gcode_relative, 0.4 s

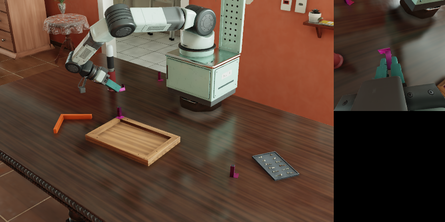R 249 -291 76, -65 39 -65, 28 92 27, 12. Camera 1365 983 815, -67 -58 -46, -65 76 0

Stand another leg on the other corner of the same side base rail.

G91 G1 X2.4 Y5.8 Z3.9 A7.3 B-3.1 C13.5 S0.0
